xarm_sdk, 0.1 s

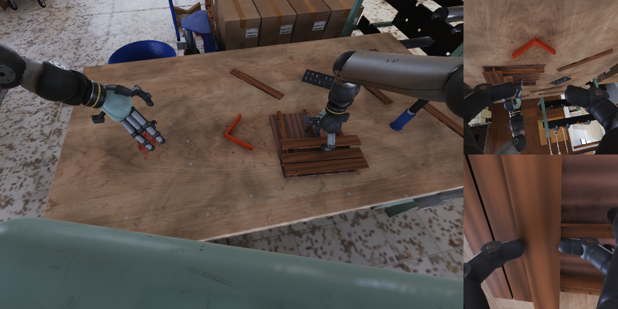R 606 -262 55, -15 -3 -99, 96 23 -16, 33, tips 0 -26 129, 23 77 145, 0 25 130, -23 78 145. L 503 293 242, 40 -51 -76, 89 40 21, 49, tips 0 34 129, 23 -102 129, 0 -33 131, -23 -102 130. Base. Camera 123 11 699, 51 7 -86, 14 -99 0
right.set_servo_cartesian([605.9, -261.7, 54.6, -170.9, -0.1, 103.5])
right.set_gripper_position(222)
right.move_thumb(0.0, -26.1, 129.2)
right.move_index(23.0, 77.4, 145.1)
right.move_middle(0.0, 24.6, 130.2)
right.move_ring(-23.0, 78.1, 144.8)
left.set_servo_cartesian([503.0, 292.9, 242.4, 164.8, 37.8, 104.4])
left.set_gripper_position(330)
left.move_thumb(0.0, 34.1, 129.2)
left.move_index(23.0, -102.2, 128.9)
left.move_middle(0.0, -32.6, 130.9)
left.move_ring(-23.0, -102.2, 129.6)
base.move(0.0, 0.0, 0.0)

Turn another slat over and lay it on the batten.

right.set_servo_cartesian([606.3, -262.1, 48.9, -170.8, -0.1, 103.0])
right.set_gripper_position(117)
right.move_thumb(0.0, -9.7, 117.8)
right.move_index(23.0, 77.4, 145.0)
right.move_middle(0.0, 3.1, 121.3)
right.move_ring(-23.0, 78.2, 144.7)
left.set_servo_cartesian([503.1, 292.8, 242.4, 164.8, 37.8, 104.4])
left.move_thumb(0.0, 33.9, 129.3)
left.move_index(23.0, -101.9, 129.2)
left.move_middle(0.0, -32.9, 130.9)
left.move_ring(-23.0, -102.8, 129.0)
base.move(0.0, 0.1, 0.0)
